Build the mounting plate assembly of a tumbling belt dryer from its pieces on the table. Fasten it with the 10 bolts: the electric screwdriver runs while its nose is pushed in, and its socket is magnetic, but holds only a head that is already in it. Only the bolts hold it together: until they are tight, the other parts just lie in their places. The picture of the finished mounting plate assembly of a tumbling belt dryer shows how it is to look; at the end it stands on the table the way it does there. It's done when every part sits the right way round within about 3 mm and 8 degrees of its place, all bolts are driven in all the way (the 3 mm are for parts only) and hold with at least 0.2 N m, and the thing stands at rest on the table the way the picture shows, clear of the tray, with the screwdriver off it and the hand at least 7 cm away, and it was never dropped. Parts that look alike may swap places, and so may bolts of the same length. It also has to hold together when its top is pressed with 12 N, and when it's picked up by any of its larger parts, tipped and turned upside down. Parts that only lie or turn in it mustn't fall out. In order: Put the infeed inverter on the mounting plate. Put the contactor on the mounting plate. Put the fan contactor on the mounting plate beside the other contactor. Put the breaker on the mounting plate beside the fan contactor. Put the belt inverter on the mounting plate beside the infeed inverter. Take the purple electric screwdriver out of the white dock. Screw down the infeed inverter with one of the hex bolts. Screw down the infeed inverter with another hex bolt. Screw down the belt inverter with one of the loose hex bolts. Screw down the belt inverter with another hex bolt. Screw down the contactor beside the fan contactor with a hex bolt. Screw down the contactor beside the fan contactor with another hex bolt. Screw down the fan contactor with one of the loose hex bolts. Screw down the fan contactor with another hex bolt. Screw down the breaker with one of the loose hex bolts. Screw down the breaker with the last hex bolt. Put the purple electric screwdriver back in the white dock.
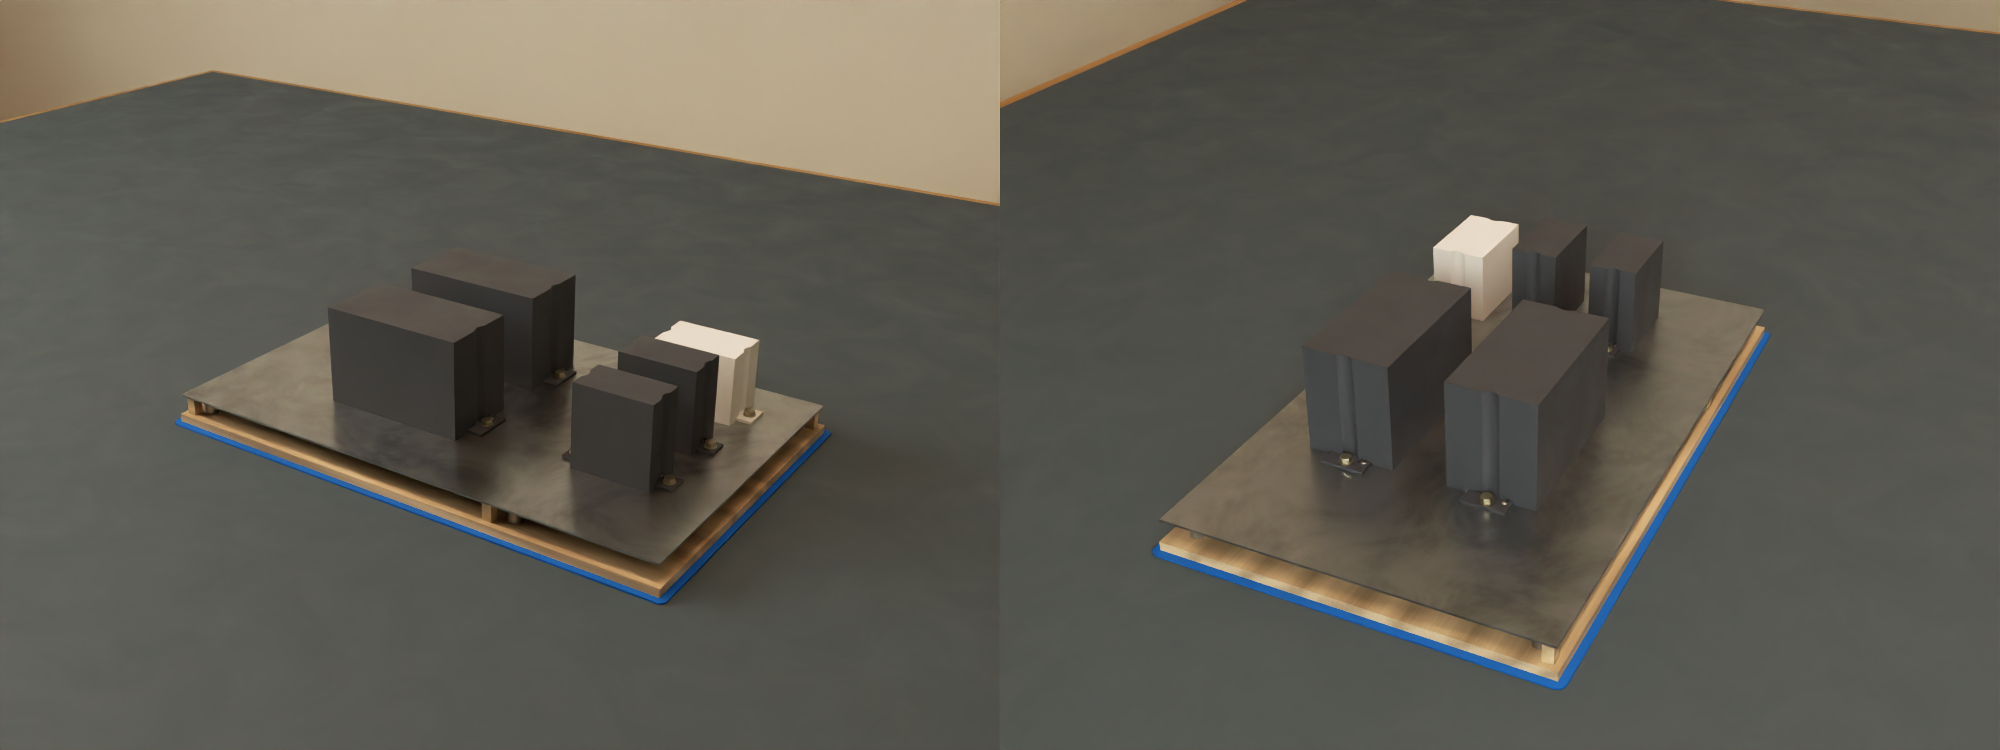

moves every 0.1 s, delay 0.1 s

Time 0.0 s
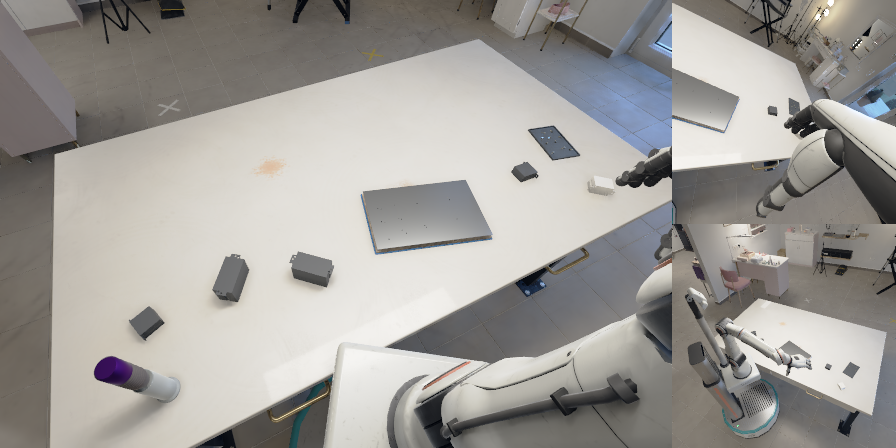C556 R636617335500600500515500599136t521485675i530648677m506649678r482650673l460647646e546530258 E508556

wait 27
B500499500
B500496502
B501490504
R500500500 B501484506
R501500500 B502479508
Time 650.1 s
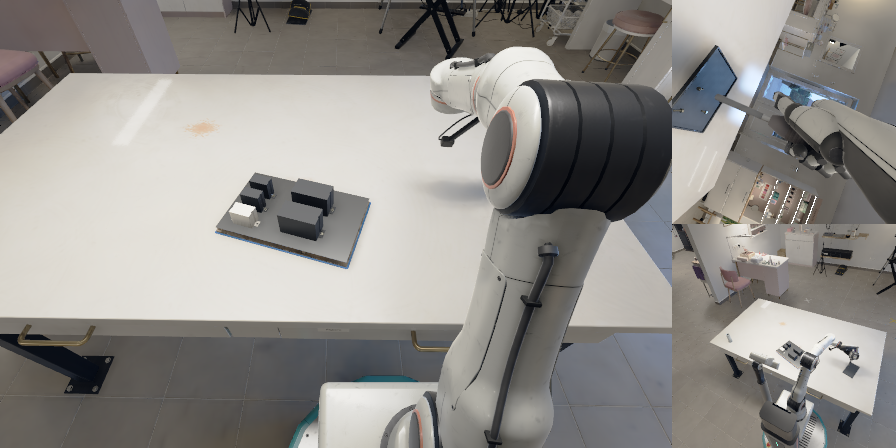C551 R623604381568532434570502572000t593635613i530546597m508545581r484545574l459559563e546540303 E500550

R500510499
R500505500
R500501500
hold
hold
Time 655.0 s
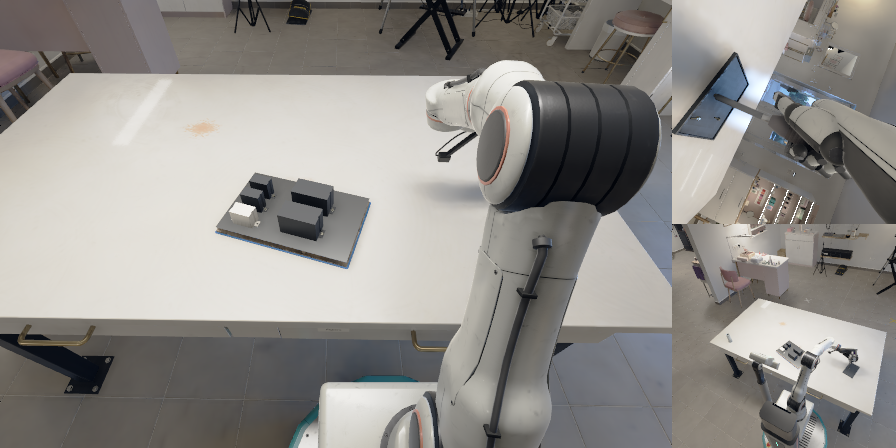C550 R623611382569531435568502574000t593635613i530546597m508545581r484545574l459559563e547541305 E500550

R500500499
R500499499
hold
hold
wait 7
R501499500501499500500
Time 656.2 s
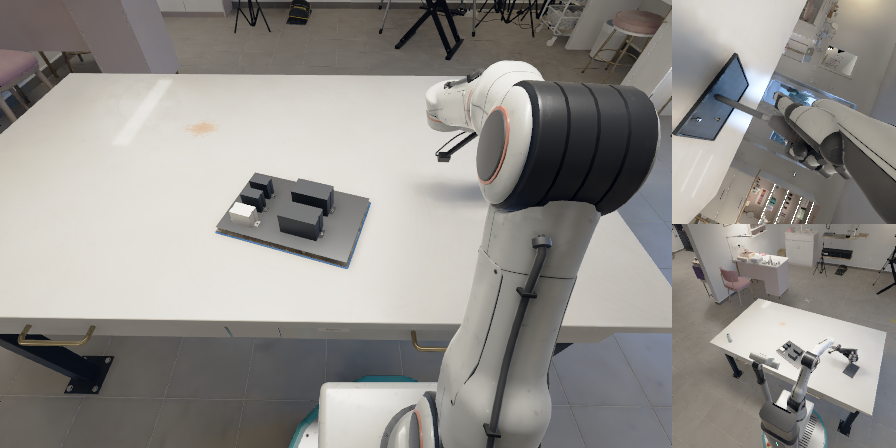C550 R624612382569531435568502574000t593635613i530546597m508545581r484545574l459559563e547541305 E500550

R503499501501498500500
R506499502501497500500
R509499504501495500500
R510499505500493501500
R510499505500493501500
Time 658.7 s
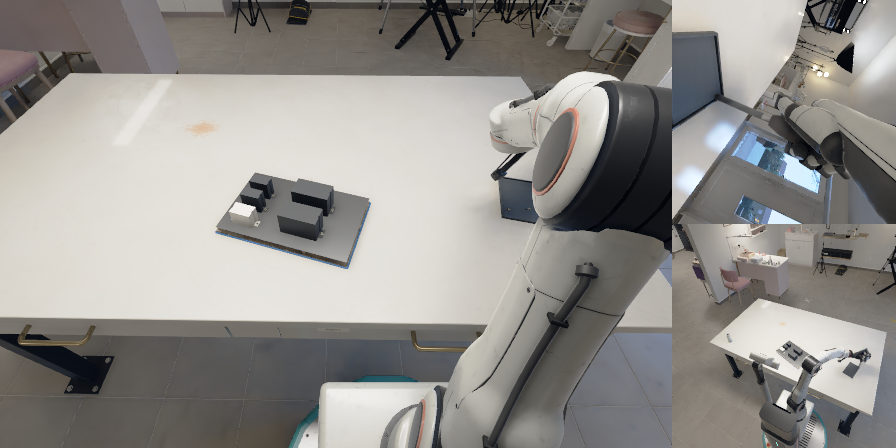C550 R649612401593532481520502598000t593635613i530545597m508545581r484545574l459559563e553537295 E500550

R504499501501497500500
R504498500
R503498499500499499500
hold
R499498499
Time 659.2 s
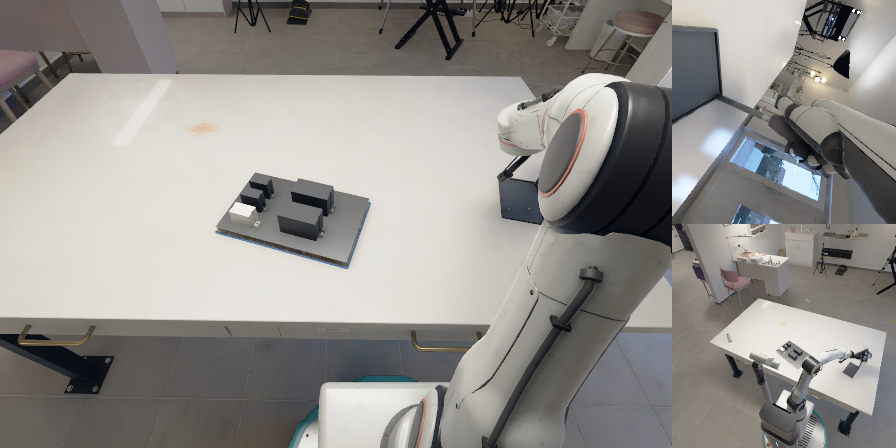C550 R651612402593533485515502599000t593635613i530545597m508545581r484545574l459559563e554537293 E500550

R498498500
hold
hold
hold
hold
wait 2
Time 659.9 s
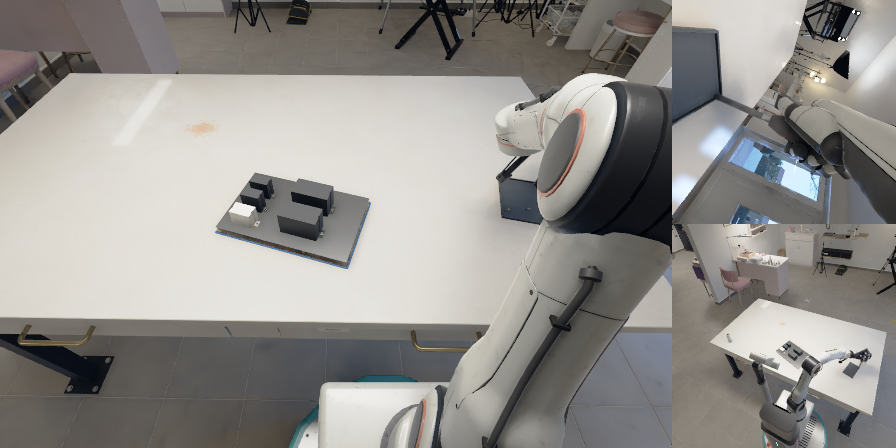C550 R650612402593532485515502599000t593635613i530545597m508545581r484545574l459559563e554537294 E500550

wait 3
R499498499
R499497499
R499496499r499502497
R499494499
R499492499
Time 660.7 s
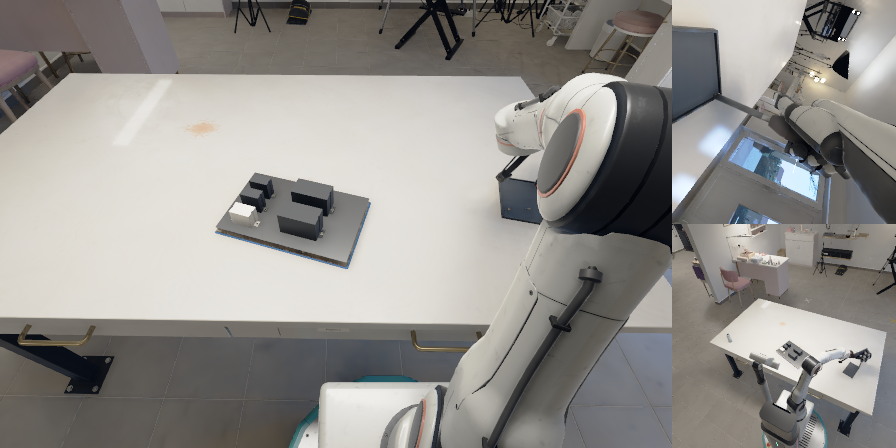C550 R650611402594532485515502599000t593635613i530546597m508545581r484545574l459559563e554537293 E500550

R500490496502501502500
R503487492504504504500
R506490484508508507500
R507498476513513511500
R507505470516517514500
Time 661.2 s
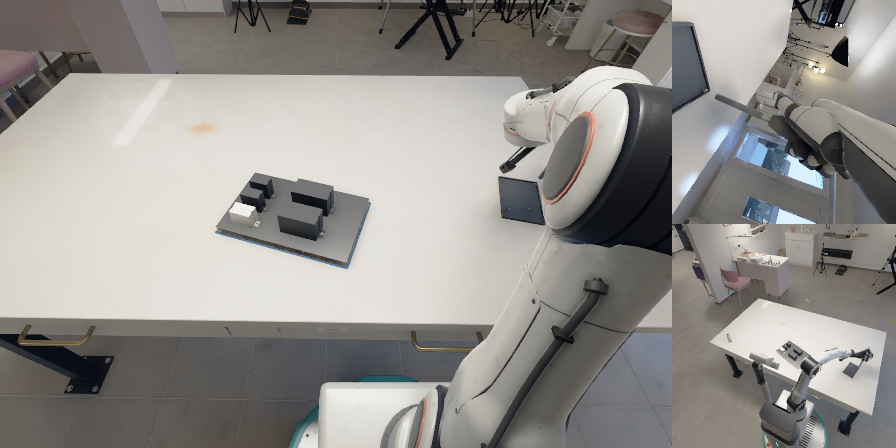C550 R651607397590539480524495597000t593635613i530546597m508545581r483545574l459559563e553536290 E500550

R505509469517518514500
R502511469517519513500
R498513470516519513500
R494515471516520513500
R491515473516520512500
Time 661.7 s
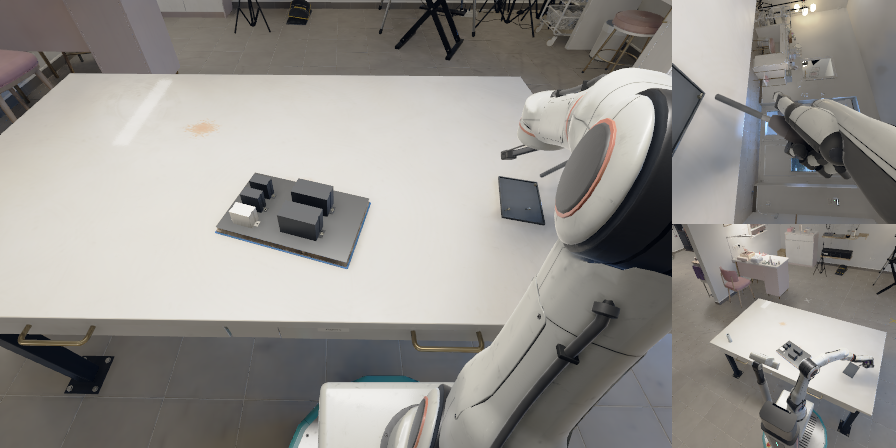C550 R652615380568567470558476578000t593635613i530546597m508545581r483545574l459559563e552534285 E500550

R487517476515521512500
R484519478514521512500
R481520480514522511500
R478520482514523511500
R475520486513523511500
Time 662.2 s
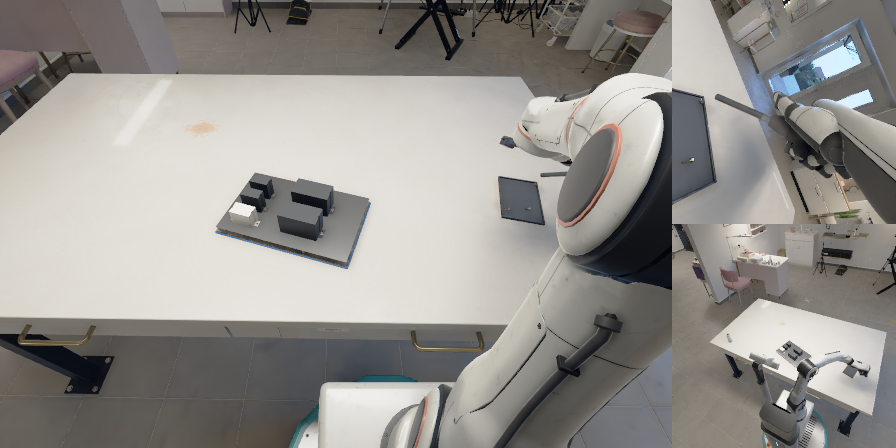C550 R642627368540587472587473542000t593635613i530546597m508545581r483545574l459559563e551533283 E500550

R473519489512523511500
R471519493512523510500
R470518496511524510500
R468517499510525510500
R467515502510525510500
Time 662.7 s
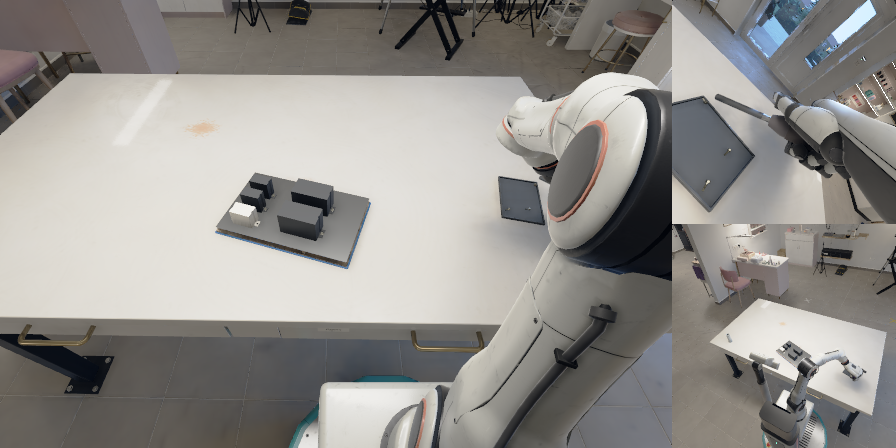C550 R626638364514598483599485495000t593635613i530546597m508545581r483545574l459559563e550534285 E500550

R467514506509524510500
R467512510508524510500
R472511511506522508500
R479508511504518507500
R486506508502512505500
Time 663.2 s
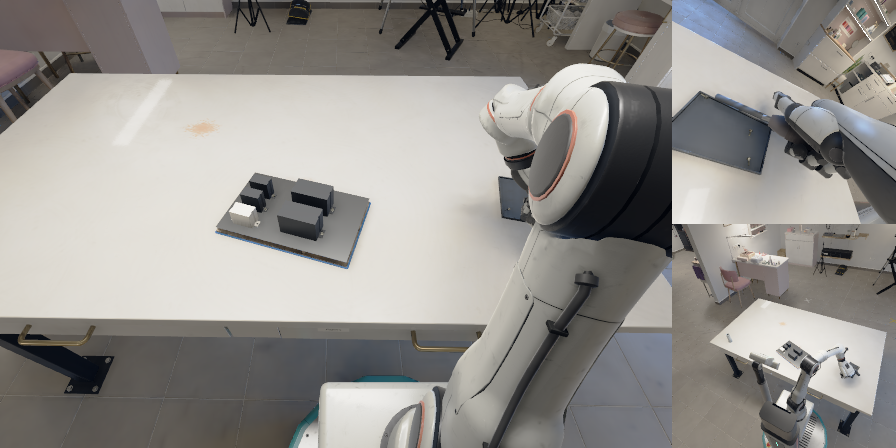C550 R609646369495600496588503452000t593635613i530546597m508545581r483545574l459559563e551536293 E500550

R494505505501505503500
R499504502
hold
R501498499501500500500
hold
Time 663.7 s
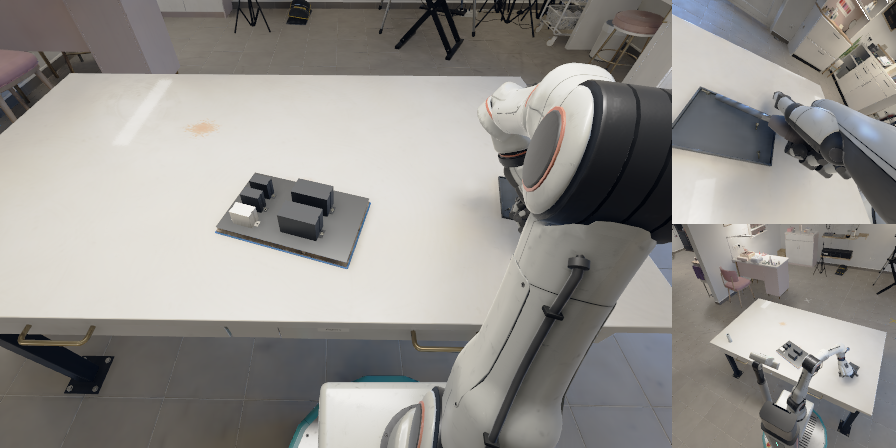C550 R606648372491600498584507446000t593635613i530546597m508545581r483545574l459559563e553538297 E500550

hold
hold
R500498500500500499500
hold
hold
hold
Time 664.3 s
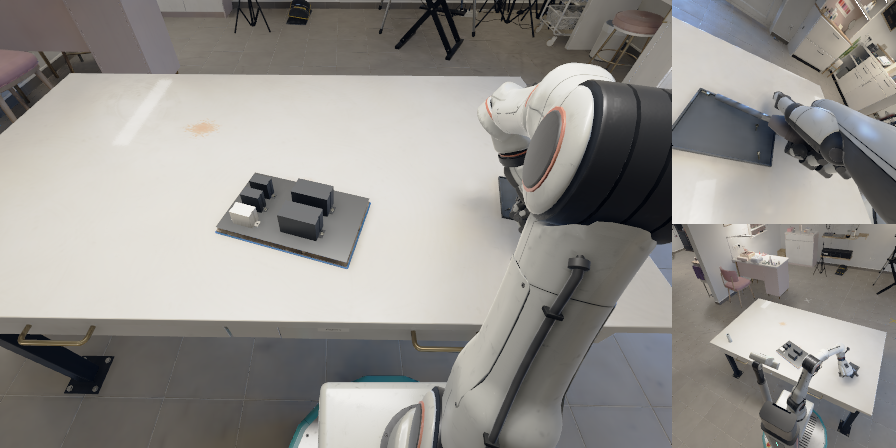C550 R606648372492600499584506446000t593635613i530546597m508545581r483545574l459559563e553538297 E500550

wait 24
R500500499
R500502499
R501503500
R502503501
R503503501
R504502501
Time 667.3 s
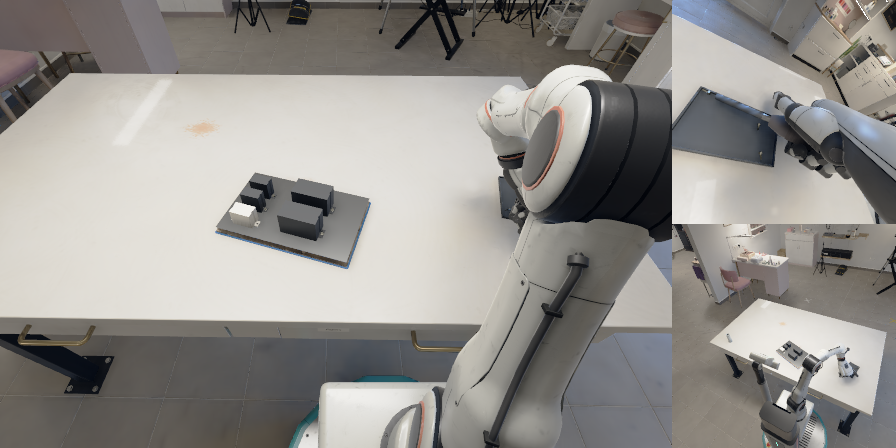C550 R607650372492600498584506446000t593635613i530546597m508545581r483545574l459559563e553539299 E500550

R503502501
R502502501
R502502502500500500500
R502501502
hold
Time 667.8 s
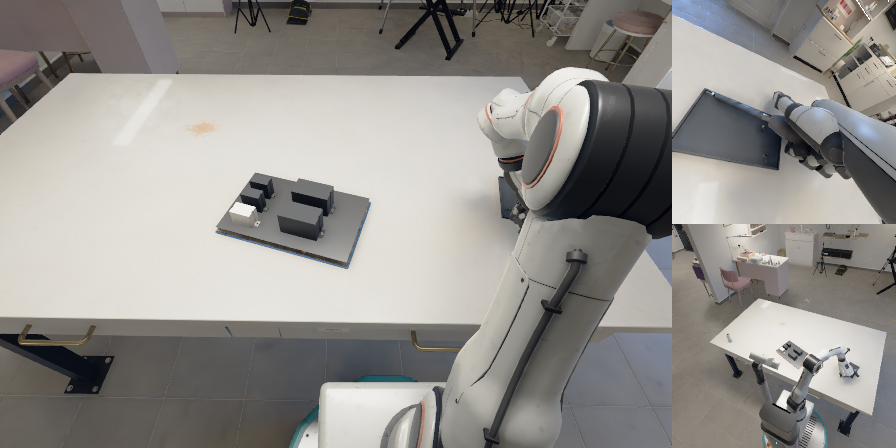C550 R608652373493600500584506446000t593635613i530545597m508545581r483545574l459559563e554539299 E500550

hold
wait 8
R500500501
R500501502
R498501502
R495500500
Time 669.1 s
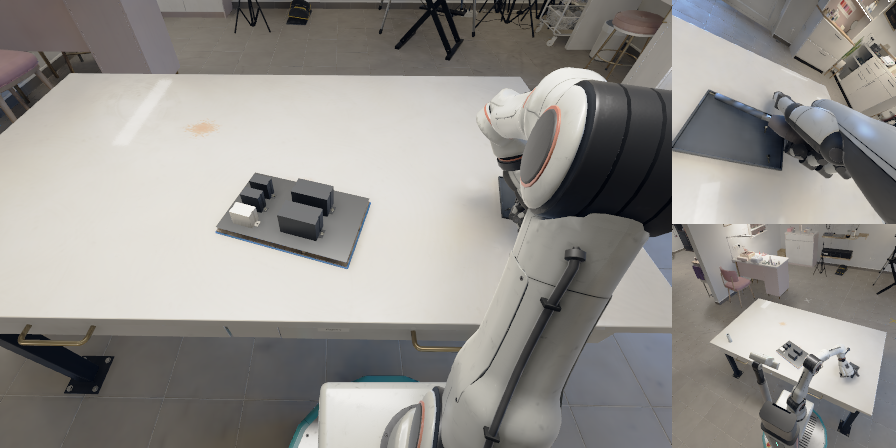C550 R609652375493600500584506446000t593635613i530545597m508545581r483545574l459559563e554540300 E500550

R496500500
R499500501
R501501501
hold
R501501500
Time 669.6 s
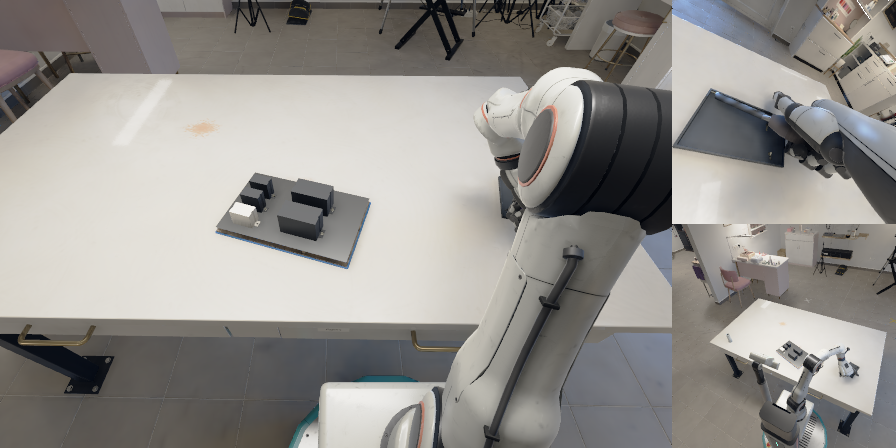C550 R608652375493600501584506446000t593635613i530545597m508545581r483545574l459559563e553540300 E500550

R502502500
R503502500
R503501500
R504501500
R504502501
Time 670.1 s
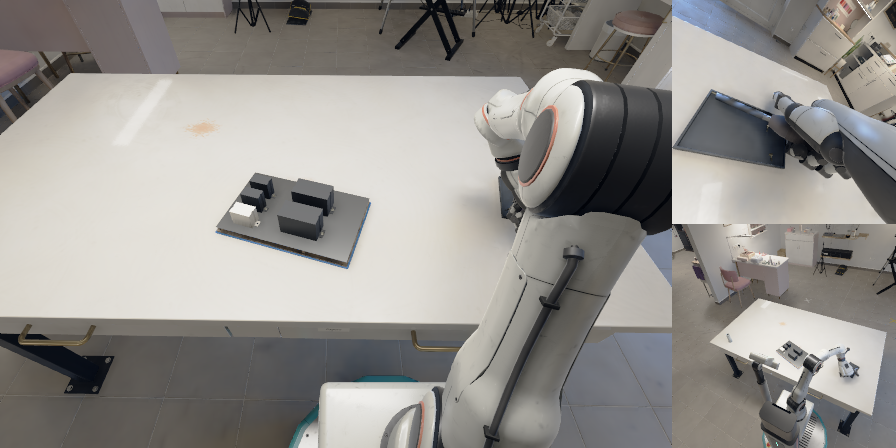C550 R608652376494600501584506446000t593635613i530545597m508545581r483545574l459559563e554540300 E500550

R504502501
R503501500i501500495
hold
hold
hold
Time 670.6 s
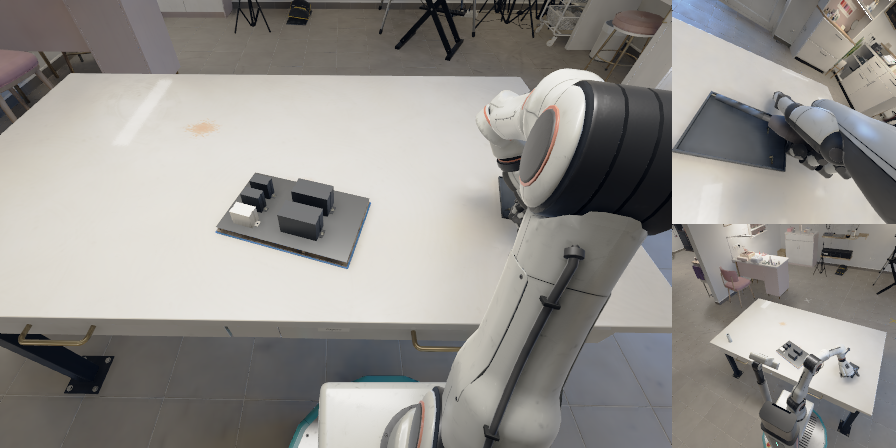C550 R609653376494600502584506447000t593635613i530545597m508545581r483545574l459559563e554540300 E500550

hold
hold
hold
hold
hold
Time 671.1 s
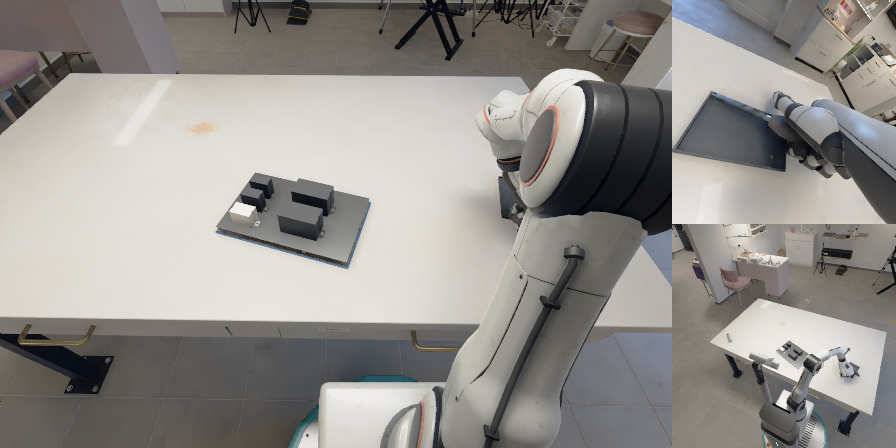C550 R609653376494600502584506447000t593635613i531545597m507545581r483545574l459559563e554540300 E500550

R501499500
R500496499
R498492498
R497488497
R492488497
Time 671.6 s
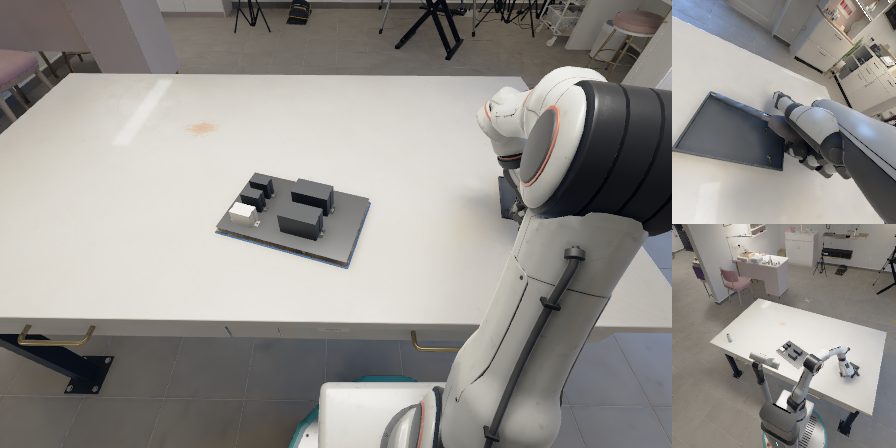C550 R608650375493600500584506446000t593635613i531545597m508545581r483545574l459559563e554539300 E500550

R487492498
R487496499
R491497499
R496498499
hold
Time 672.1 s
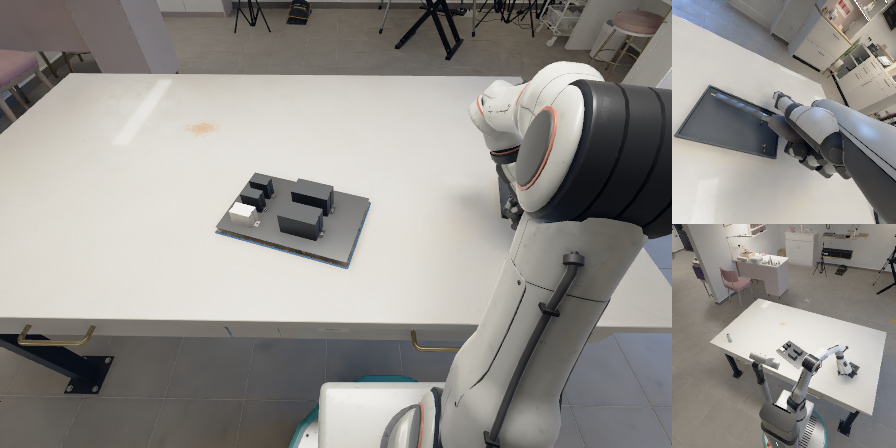C550 R603648374492600499584506446000t593635613i531545597m508545581r483545574l459559563e552539298 E500550

hold
R500498499
hold
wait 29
R500495499
R499491499
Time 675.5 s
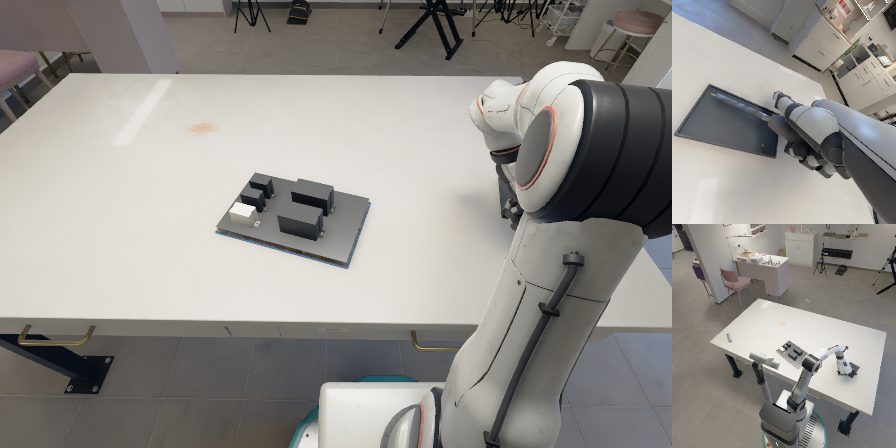C550 R603648374492600499584506446000t593635613i531545597m508545581r483545574l459559563e552539298 E500550

R496486497499497499500
R492482493498493499500
R485477488495487499500
R479475485492482498500
R475474484491479498500
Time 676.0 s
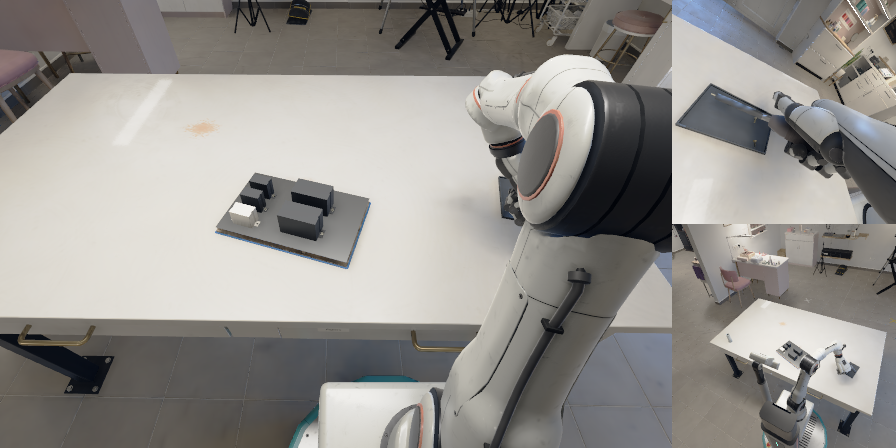C550 R600641371493600494589503455000t593635613i531545597m508545581r483545574l459559563e549536293 E500550

R475474485491478498500
R475474488490479497500
R474475491490480497500
R473476495490479497500
R473477496490480496500
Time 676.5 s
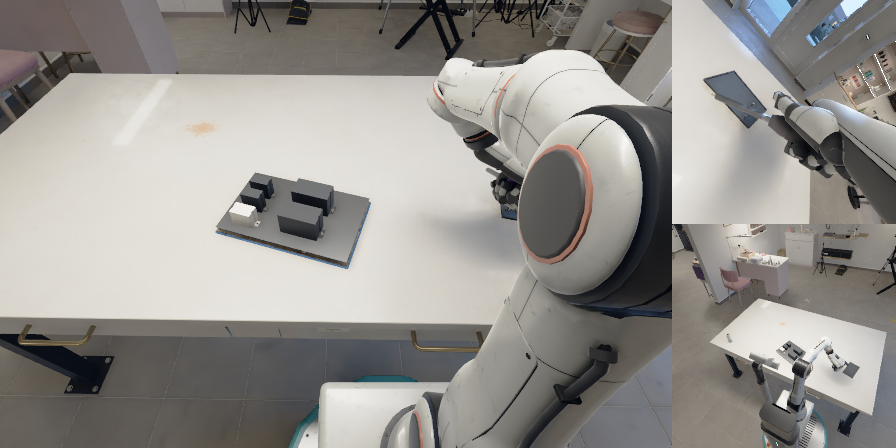C550 R587627364505597476600494494000t593635613i531545597m508545581r483545574l459559563e543532279 E500550

R472477498490481496500
R469476501490480496500
R469477503491481496500
R468478505491482495500
R467479507491482495500
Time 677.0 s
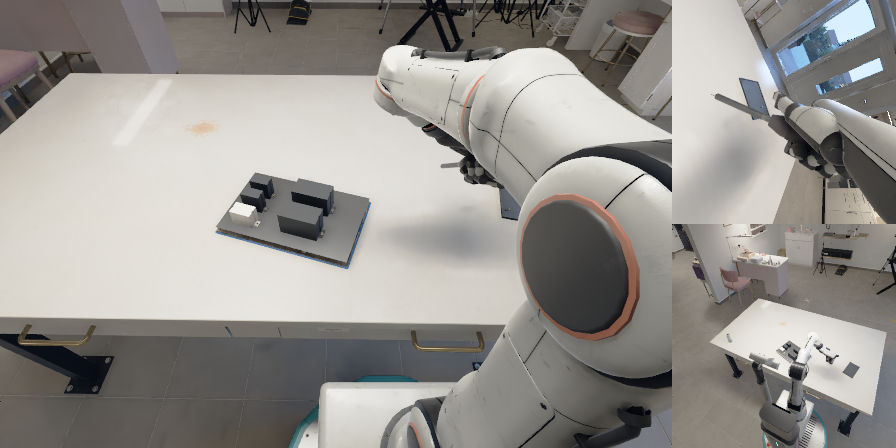C550 R572615363525590464593488534000t593635613i531545597m508545581r483545574l459559563e540531272 E500550

R463480508491482495500
R461481509491483495500
R459482510491483495500
R458484511491484494500
R456485512492484494500
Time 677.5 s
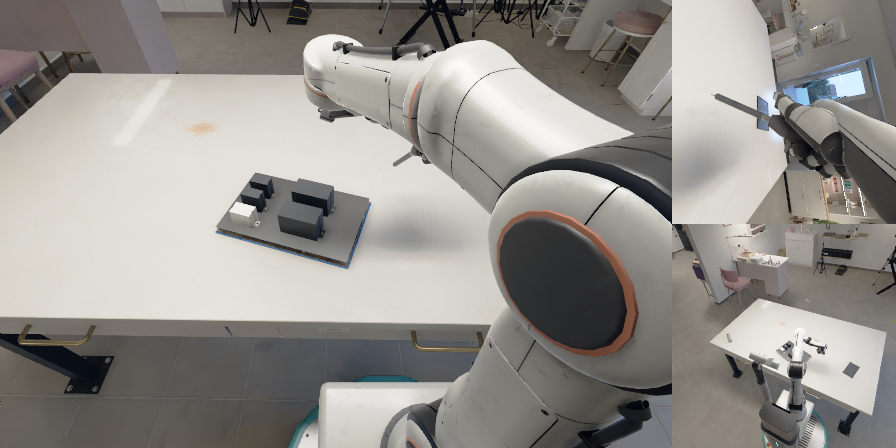C550 R553604367548578461575486565000t593635613i531545597m508545581r483545574l459559563e537531274 E500550

R454486513492485494500
R451486513492485493500
R450488513492485493500
R449489512493485493500
R448490511493486493500
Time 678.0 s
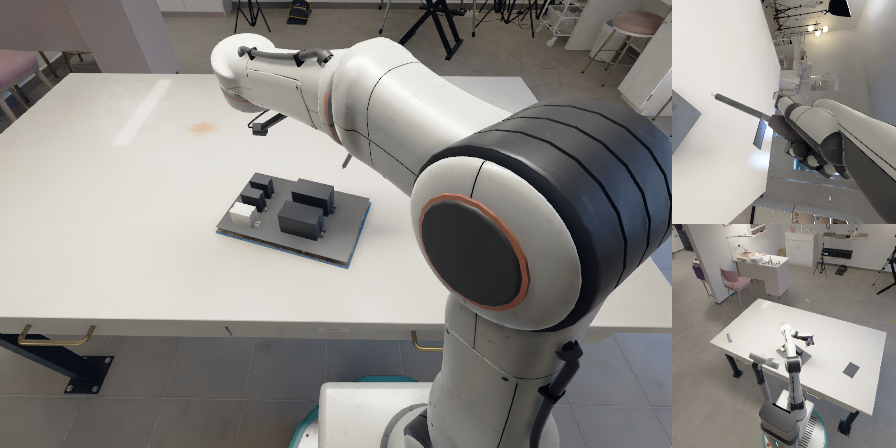C550 R525595375572562469547489587000t593635613i531545597m508545581r483545574l459560563e525534283 E500550

R447491511493487493500
R447493511494488493500
R447495511495488493500
R448497509495488493500
R449497508495488494500
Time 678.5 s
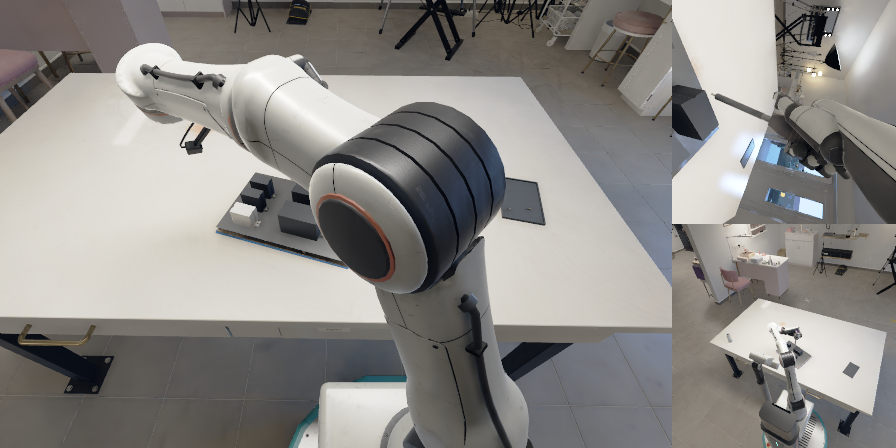C550 R500590381586548480525495597000t593635613i531545597m508545581r483545574l459560563e512540290 E500550

R447498508495489494500
R448499507496490493500
R450502506497490493500
R455505504497490494500
R469513503498493496500
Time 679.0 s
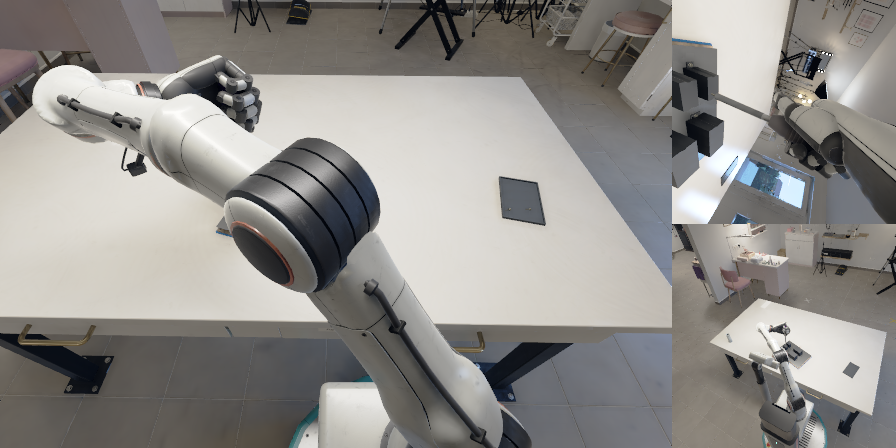C550 R472589386594533494505502600000t593635613i531545597m508545581r483545574l459560563e495552296 E500550

R483521501499495498500
R497522500
R503520498500499501500
R506516498
R505512498
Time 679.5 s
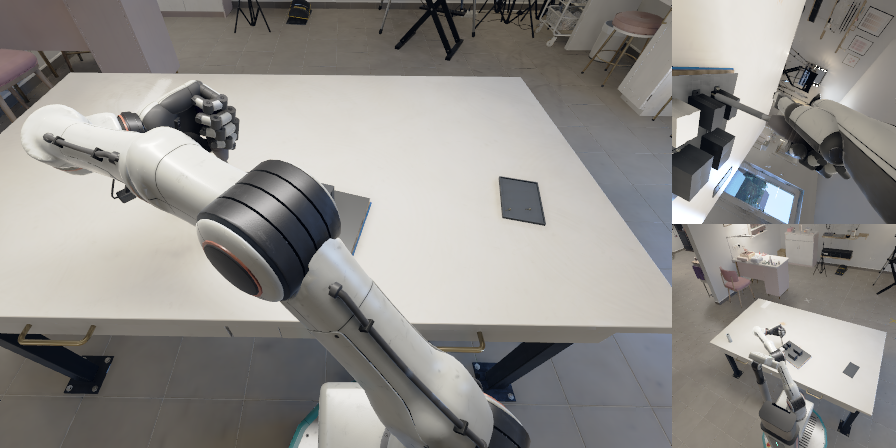C550 R463600387596527501498504600000t593635613i531545597m508545581r483545574l459560563e489557297 E500550

R504508499
R502504499
hold
R501499499
R501499499500500502500
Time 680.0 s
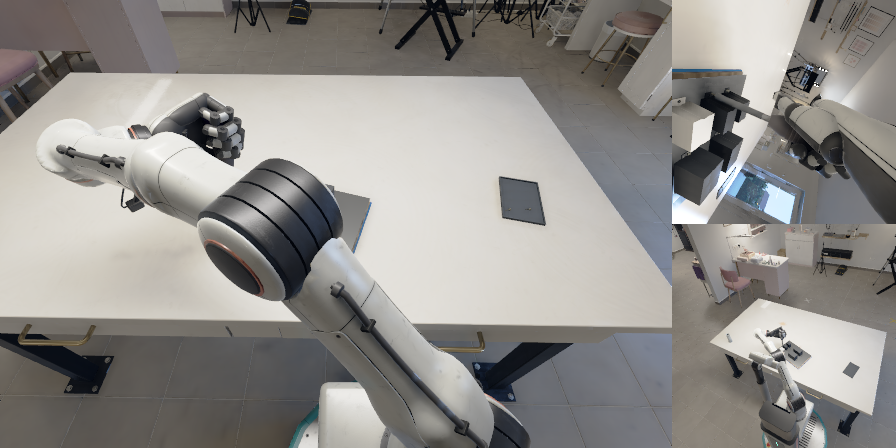C550 R464604386596528501497504600000t593635613i531545597m508545581r483545574l459560563e489557297 E500550

hold
hold
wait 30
R502498500
R503499500
R504499499
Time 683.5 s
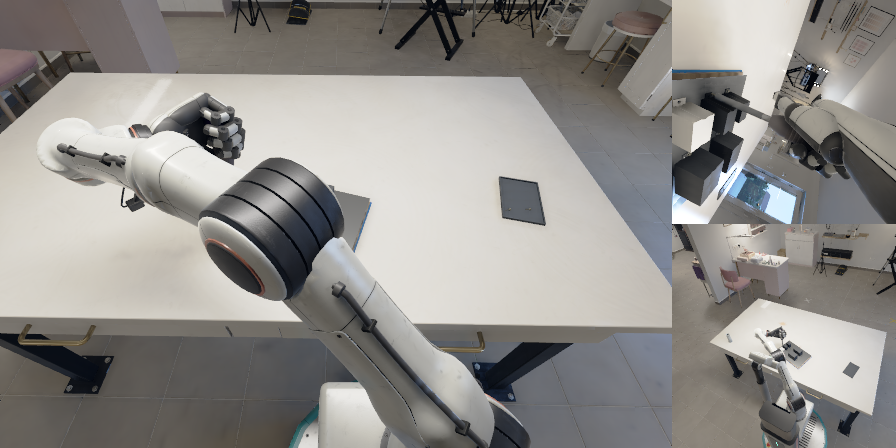C550 R464604387596528501497504600000t593635613i531545597m508545581r483545574l459560563e490556297 E500550

R505499498
R504499499
R502500499
R501500499
R501500499
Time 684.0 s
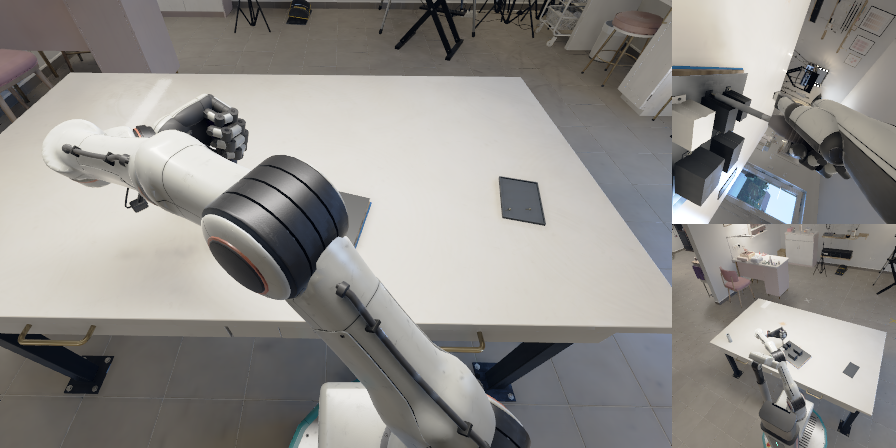C550 R466605386596528501497504600000t593635613i531545597m508545581r483545574l459560563e490555297 E500550

R501500499
R501500499
R501500499
hold
R501500499
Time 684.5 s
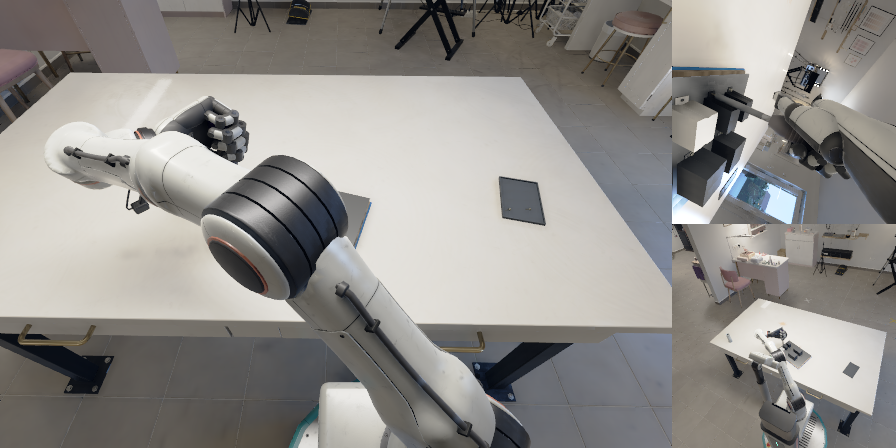C550 R466606386596528501497504600000t593635613i531545597m508545581r483545574l459560563e490556297 E500550

hold
R500500499
hold
R501500500r500502497
hold
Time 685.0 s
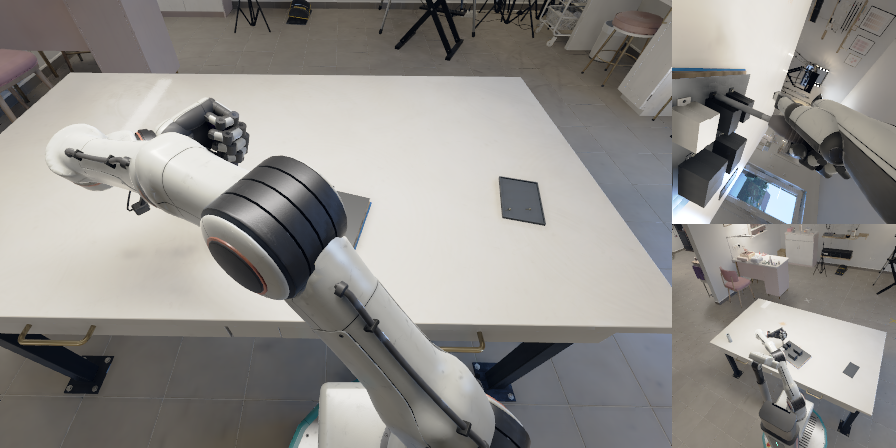C550 R466606386596528501497504600000t593635613i531545597m508545581r483545574l459560563e490556297 E500550

R501500499500500502500
hold
R500500499
hold
R501498499
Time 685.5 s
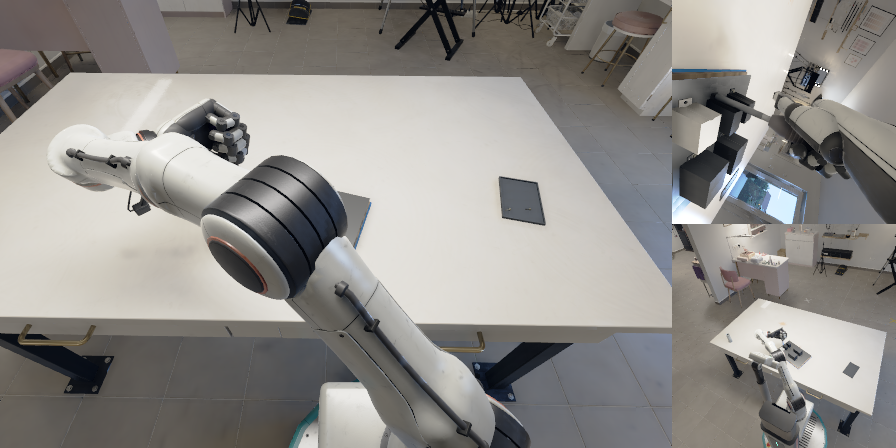C550 R466607387596529501497504600000t593635613i531545597m508545581r483545573l459560563e490556297 E500550

hold
hold
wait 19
R500499499
R500500499
R501501499
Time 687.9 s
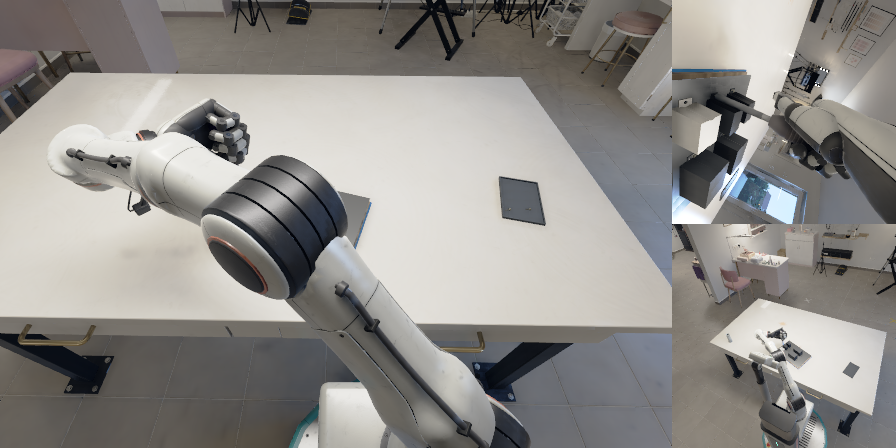C550 R466607387596529501497504600000t593635613i531545597m508545581r483545573l459560563e490556297 E500550

R502503499
hold
R502501499
hold
R502501499r500502497
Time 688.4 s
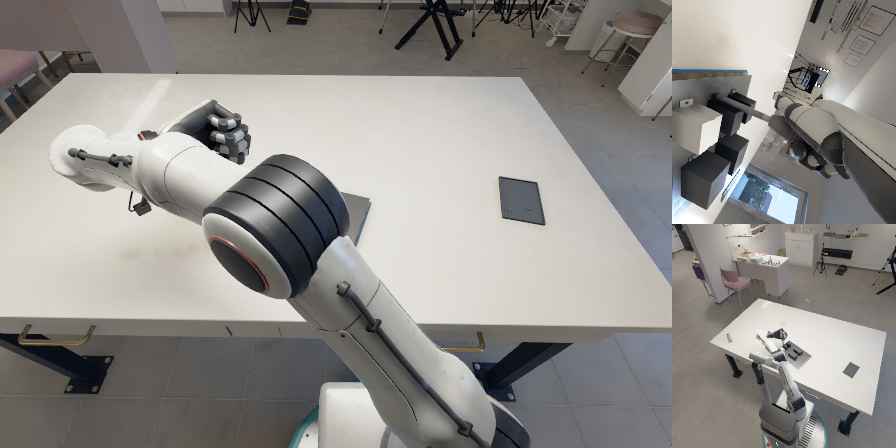C550 R466608387595530501497504600000t593635613i531545597m508545581r483545573l459560563e491555297 E500550

R502502499
hold
hold
hold
hold
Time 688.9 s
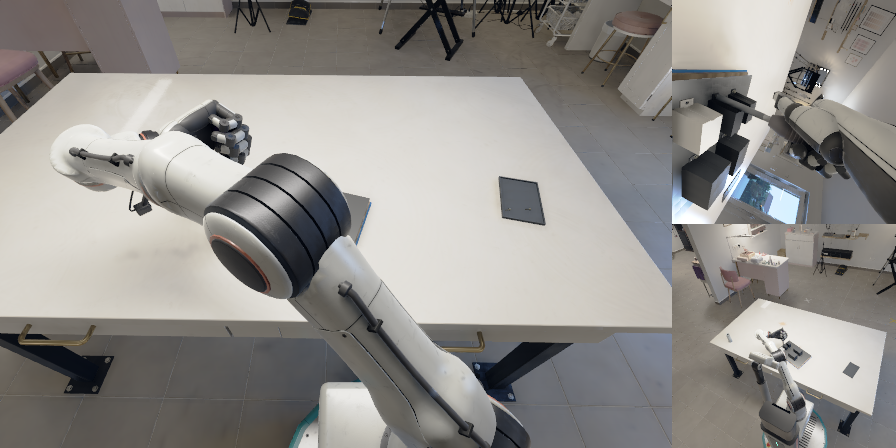C550 R467608387595530501497504600000t593635613i531545597m508545581r484545573l459560563e491555297 E500550

R501502500
hold
hold
R501501499
hold
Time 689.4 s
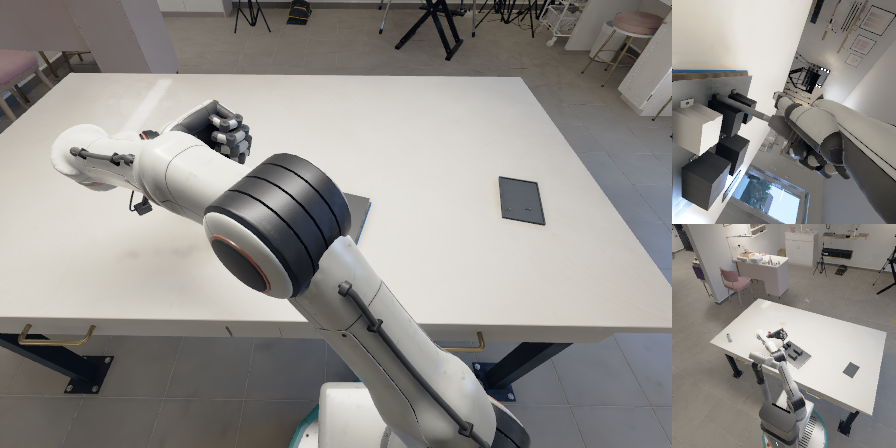C550 R467608387595530501497504600000t593635613i531545597m508545581r484545573l459560563e491555297 E500550

hold
R501502499
hold
hold
hold
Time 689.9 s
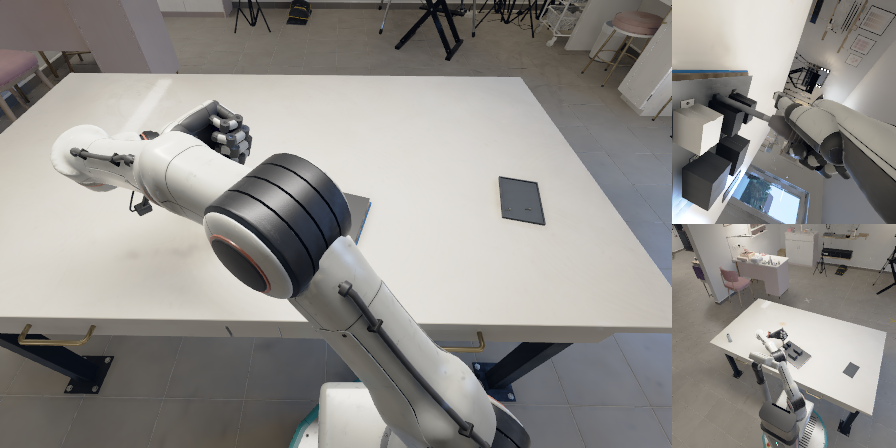C550 R467608387595531502497504600000t593635613i531545597m508545581r484545573l459560563e491555297 E500550

hold
hold
R501502499
hold
hold
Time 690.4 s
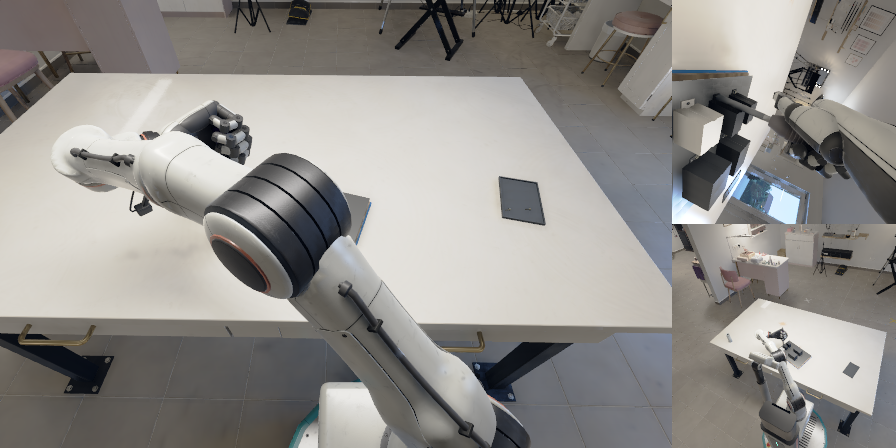C550 R467608387595531502497504600000t593635613i531545597m508545581r484545573l459560563e491555297 E500550

hold
hold
R501502499
hold
hold
